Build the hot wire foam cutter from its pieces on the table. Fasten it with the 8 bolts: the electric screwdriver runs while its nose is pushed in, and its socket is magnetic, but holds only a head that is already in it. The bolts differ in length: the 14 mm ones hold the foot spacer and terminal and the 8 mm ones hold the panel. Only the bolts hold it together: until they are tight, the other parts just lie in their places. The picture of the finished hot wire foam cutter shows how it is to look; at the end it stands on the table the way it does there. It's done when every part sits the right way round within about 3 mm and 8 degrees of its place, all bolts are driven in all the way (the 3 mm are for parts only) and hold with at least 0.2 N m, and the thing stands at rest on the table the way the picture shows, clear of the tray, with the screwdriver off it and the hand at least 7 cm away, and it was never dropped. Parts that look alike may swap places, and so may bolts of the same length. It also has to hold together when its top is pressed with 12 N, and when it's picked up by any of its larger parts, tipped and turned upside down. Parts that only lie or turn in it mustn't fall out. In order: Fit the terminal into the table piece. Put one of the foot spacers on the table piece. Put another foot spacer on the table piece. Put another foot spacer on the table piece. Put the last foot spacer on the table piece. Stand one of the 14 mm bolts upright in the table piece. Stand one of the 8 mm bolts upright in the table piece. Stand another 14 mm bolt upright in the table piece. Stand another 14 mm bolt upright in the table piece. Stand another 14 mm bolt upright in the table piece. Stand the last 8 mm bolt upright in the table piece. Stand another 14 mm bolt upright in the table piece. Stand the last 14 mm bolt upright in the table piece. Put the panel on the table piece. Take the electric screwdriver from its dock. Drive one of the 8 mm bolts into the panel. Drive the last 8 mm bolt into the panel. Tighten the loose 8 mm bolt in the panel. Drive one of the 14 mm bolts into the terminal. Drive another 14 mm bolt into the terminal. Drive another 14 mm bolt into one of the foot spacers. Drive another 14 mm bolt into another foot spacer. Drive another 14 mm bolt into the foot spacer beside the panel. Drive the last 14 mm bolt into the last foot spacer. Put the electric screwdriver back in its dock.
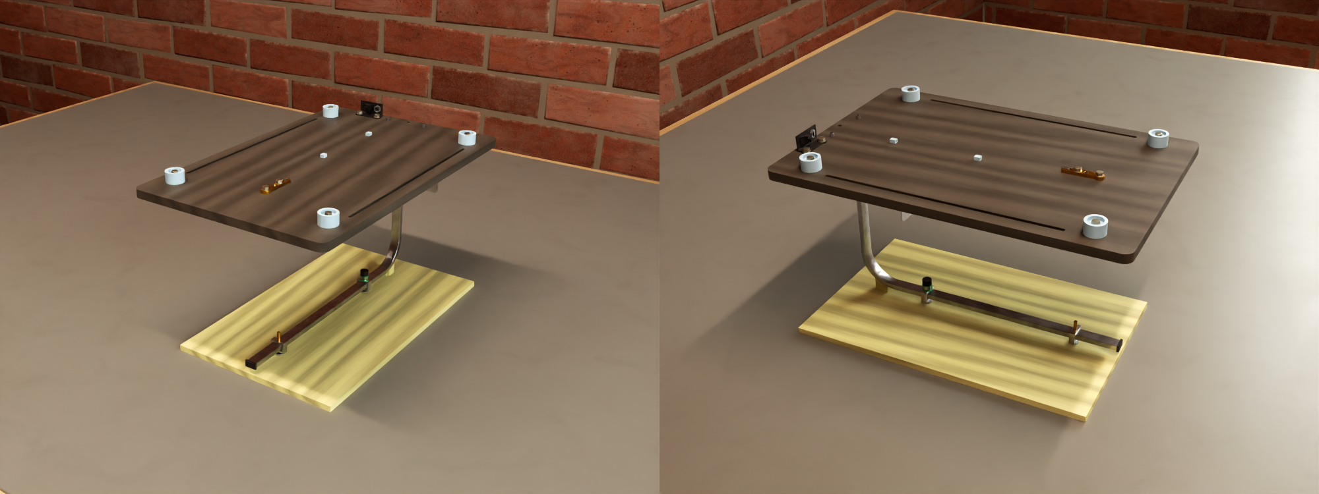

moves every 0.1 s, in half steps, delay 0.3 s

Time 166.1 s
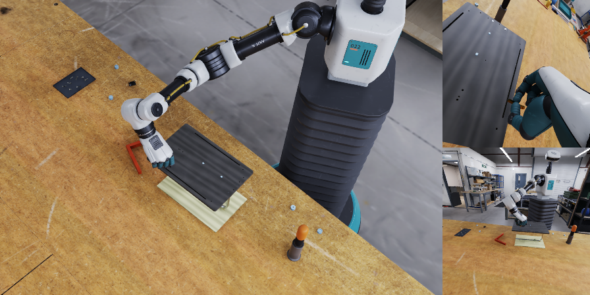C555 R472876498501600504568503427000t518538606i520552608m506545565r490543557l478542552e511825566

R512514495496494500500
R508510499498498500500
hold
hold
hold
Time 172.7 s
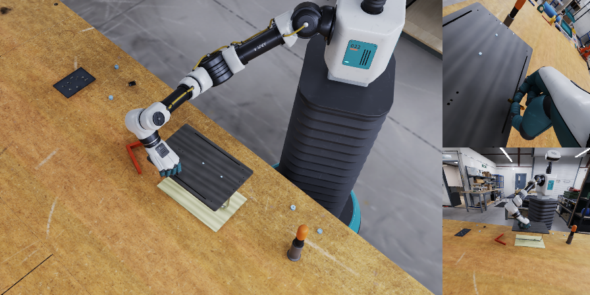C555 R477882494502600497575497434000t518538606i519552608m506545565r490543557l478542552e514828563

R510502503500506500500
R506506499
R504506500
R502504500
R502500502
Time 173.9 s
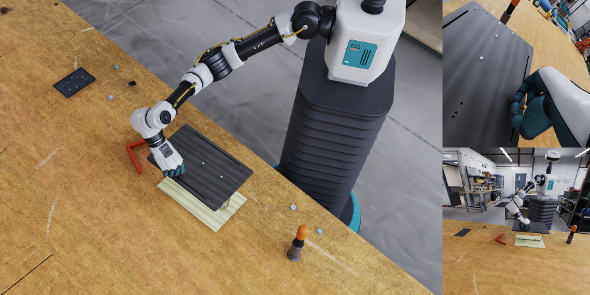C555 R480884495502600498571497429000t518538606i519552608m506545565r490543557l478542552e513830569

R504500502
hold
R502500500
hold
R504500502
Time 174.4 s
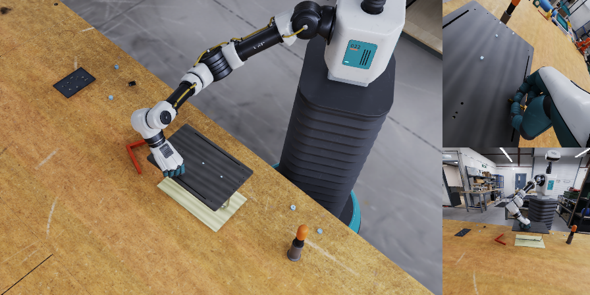C555 R480885495502600498571497429000t518539606i519552608m506545565r490543557l478542552e513830569

hold
hold
R502496502i500497499
hold
hold
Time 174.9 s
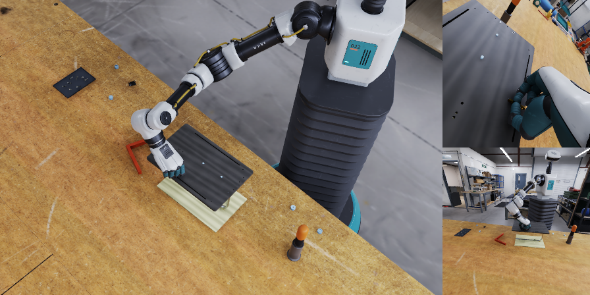C555 R480885495502600498571497429000t518539606i519552608m506545565r490543557l478542552e514830569

hold
hold
hold
hold
hold
hold
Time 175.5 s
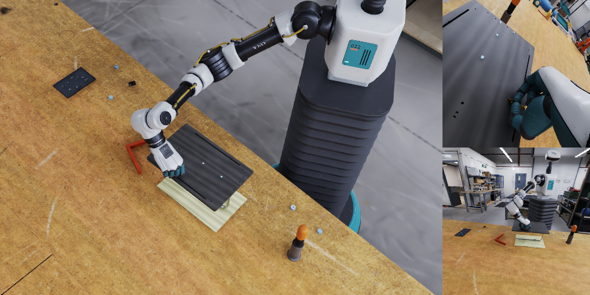C555 R480885495502600498571497429000t518539606i519552608m506545565r490543557l478542552e514830569

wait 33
Ri501496498
hold
hold
hold
hold
hold
hold
hold
hold
Rt500502499i500498499
Rt500501500i500499500
Rt500498500i500502500
Rt500496500i500504500
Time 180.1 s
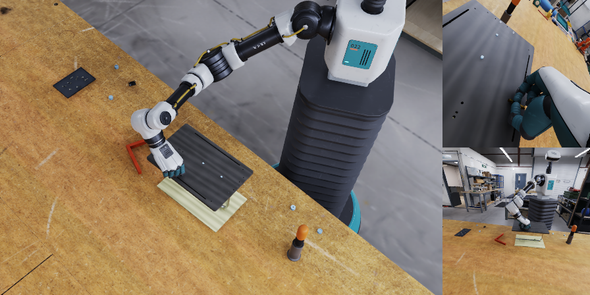C555 R480885495502600498571497429000t518539606i519552608m506545565r490543557l478542552e514830569

Rt500495501i499505500
Rt500497500i500503500
Rt500499500i500502500
hold
hold
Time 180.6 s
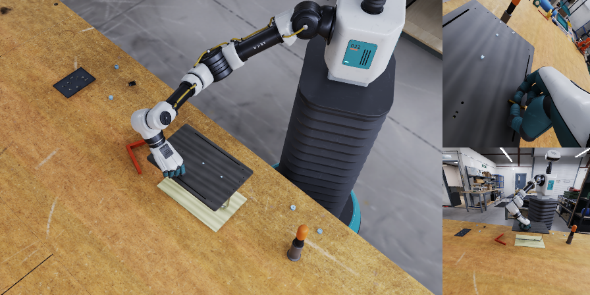C555 R480885495502600498571497429000t518535606i519556608m506545565r490543557l478542552e514830569

R504496500
R502494502
R498494504
R495494509t500501500i499502500m500499502r500500502l500500502
R497494506m500499505r500498504l500499504
R498494504m500500506r500500504
R500494504m500500503r500498505l501498503
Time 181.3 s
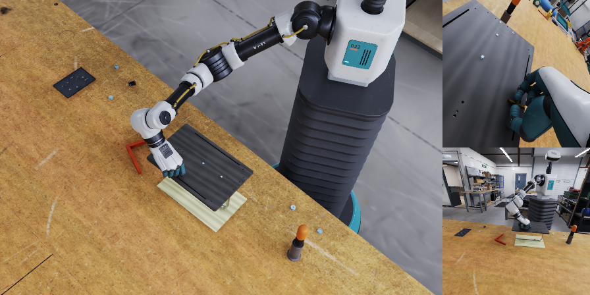C555 R479885496502600498571497429002t518534606i519557608m506545565r490543557l478542552e513830569

R500494504m500500502r500499504l501499503
R500494504m500500502r500498503l501499503
R500494504r500500502
R500494504m500500502r500500501
R500494504m500500502r500500501l500500501
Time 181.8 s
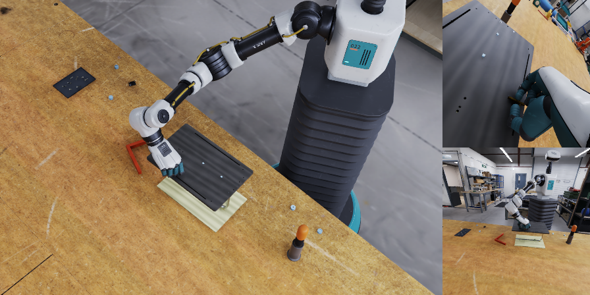C555 R478884497502600498571497429001t518535606i518560608m506544570r490541564l479539558e513829570

R500494502m500500502
R500492502
R500488502
R502478498500498502500t500497500i500502500
R503464488500492502500
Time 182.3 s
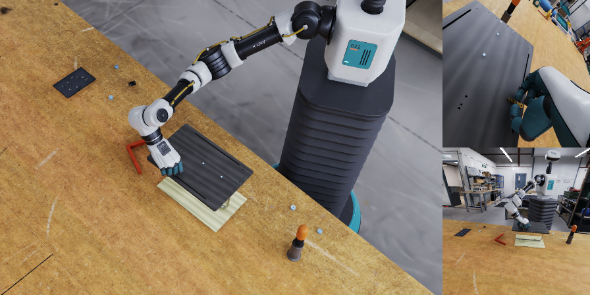C555 R478884497502600498571497429001t518535606i518560608m506543573r490540566l479539560e513828570

R504458479500490502500
R504472485
R506488495500498500500
R504496502
hold
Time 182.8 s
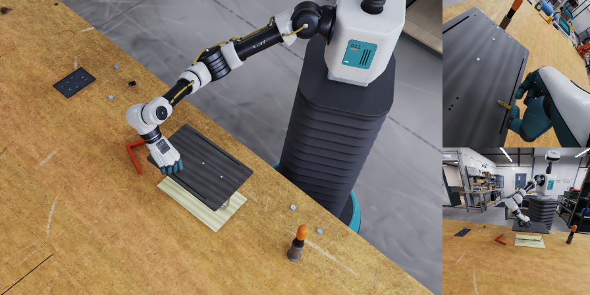C555 R477877495501600498574497433005t518533606i518561608m506544574r490540566l479539560e512827567

hold
hold
hold
hold
hold
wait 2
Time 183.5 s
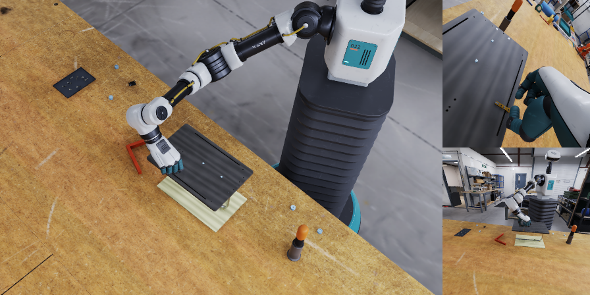C555 R478877494502600498574497433005t518532606i518561608m506544574r490540566l479539560e512827566

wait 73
R502500502
R505508506
R507518507
R509522509500498500500
R509522507
R506516503
R504512502
R502506502
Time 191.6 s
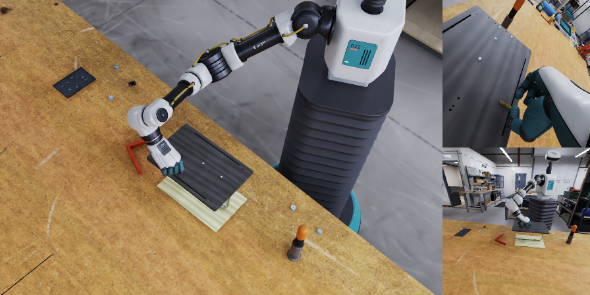C555 R478881495502600498574497433005t518532606i518562608m506544574r490540566l479539560e513828567

R502502502
hold
hold
hold
hold
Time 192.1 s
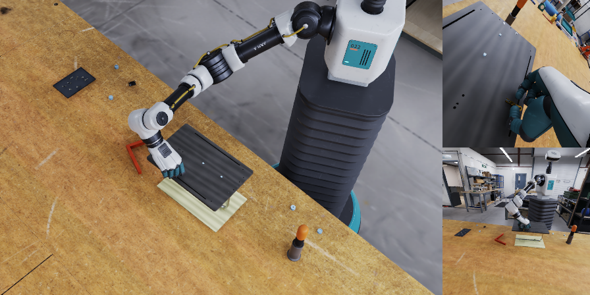C555 R478884496502600498575497433005t518532606i518562608m506544574r490540566l479539560e514829566

hold
hold
R504498502
hold
R502500502
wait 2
R504498500
hold
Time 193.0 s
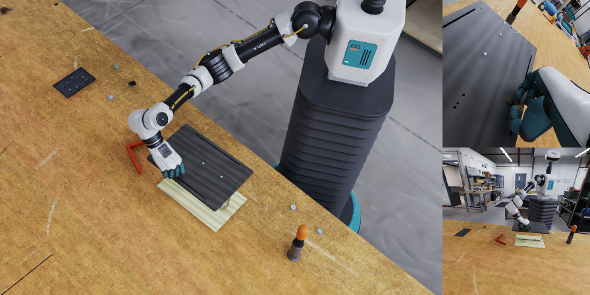C555 R478885496502600498575497433005t518532606i518562608m506544574r490540566l479539560e514830566

R502498502
R502498502
R502500502
hold
R502496502t500501500
Ri500499500
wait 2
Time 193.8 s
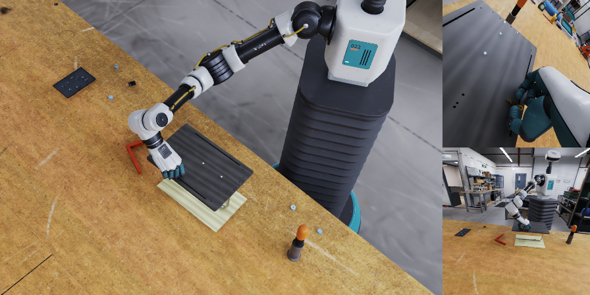C555 R478885496502600498575497433005t518533606i518562608m506544574r490540566l479539560e514830565

Ri499500500
Rt499499500
Rt500504500i501495500
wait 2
Rt500502500i500495500
hold
Rt499502500i500496500
Rt500500499i500499499l500500499
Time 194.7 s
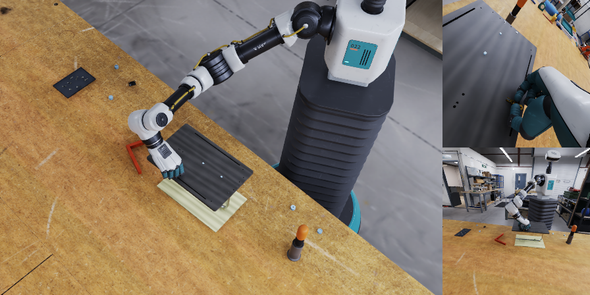C555 R478885496502600498575497433000t518537606i519556608m506544574r490540566l479539560e514830565

Rt501502497i501497497m500500497r500500497l500500497
Rt501503497l501500497
Rt501505498i501495498m500500497r500500497
Rt500505498m500500497r500500497l501501498
Rm500500497l501500498
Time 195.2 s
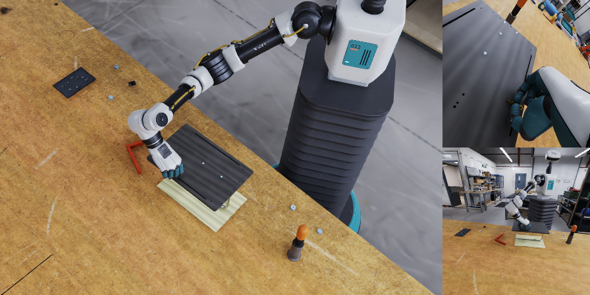C555 R478885496502600498575497433000t518536606i519554608m506544573r490540565l478539559e514830565

Rm500500497r500500497l500500498
Rm500500497r500500497l500500498
Rm500500497l500500498
Rm500500497r500501497l500501498
Rm500500497l500501498
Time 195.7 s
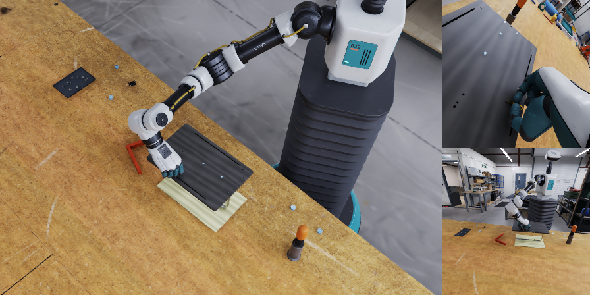C555 R478885496502600498575497433000t518536606i519553608m507544568r490540561l479539555e514830565

Rm500501498
Rr499501499l500501499
Rt501504498i501496498
R504496502i500497498r500502499
R504492502t500503499m500500501r500501500
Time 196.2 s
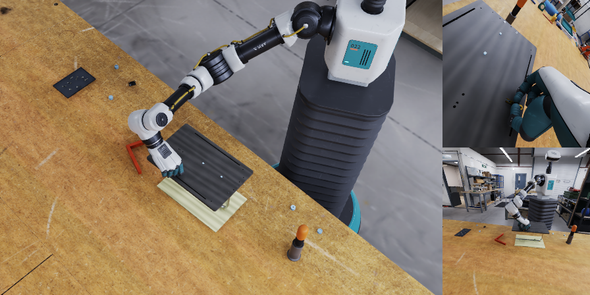C555 R478885496502600498575497433000t518536606i519553608m507545563r490541557l479541551e514830565

R502490502m500500502r500500501l500500501
R502486502i500498499r500500502l500500502
R504486502m500500502r500500502
R504486502l501499502
R508480495504504500500m500499502r500499501
R513470489510508503500r500499501
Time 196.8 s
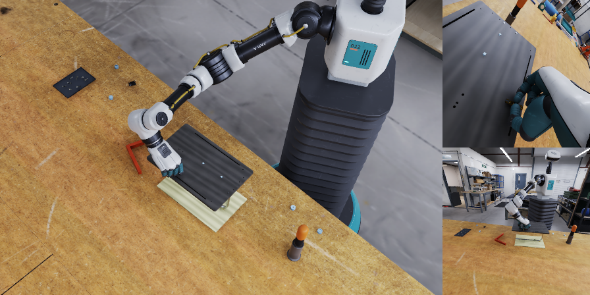C555 R478884496502600498575497433000t517536606i519553608m507545565r490542557l478541552e514829566

R520466482519514504500
R526466477525518507500m500500501r500500501
R527468473527524509500
R529468471525526511500l500500501
R529474471521528512500
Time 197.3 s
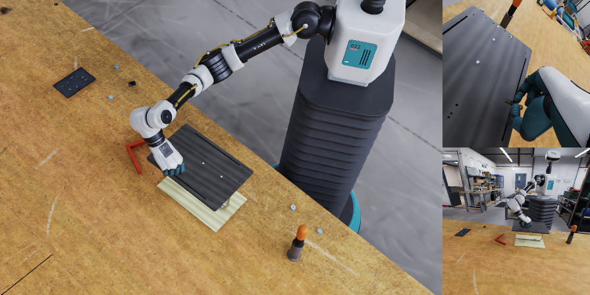C555 R480879494501600504571503430000t517536606i519554608m507544567r490541559l479540554e514829565

R527478471520530514500
R527480473516532514500
R528480475514534515500t501502499
R526484479512534515500
R524488479507534513500
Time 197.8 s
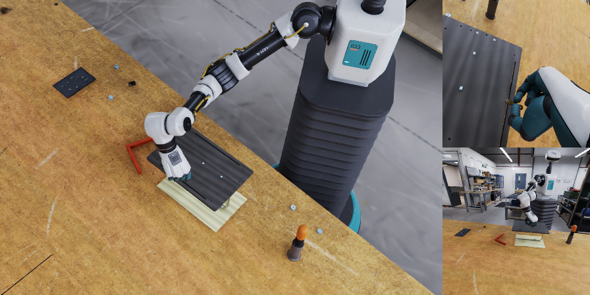C555 R486873488496597525552524418000t517536606i519554608m507544567r490541560l479540555e519834557

R524490479505534514500t500503499m500500501
R524492481503534514500
R524494481501534514500
R524498481499534512500
R522500484499532510500
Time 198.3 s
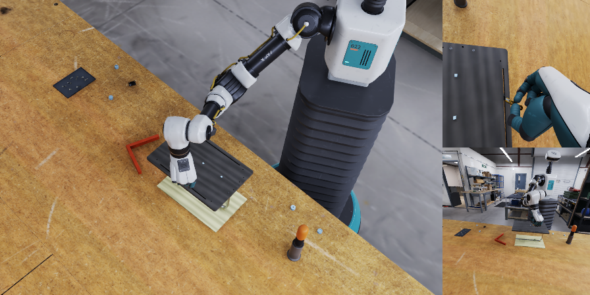C555 R492870482494593535523536409000t518536606i519554608m507544567r490541560l479540555e526839551

R517500486497526510500
R513500491497520508500
R509502493499516506500
R508500497498510502500
hold
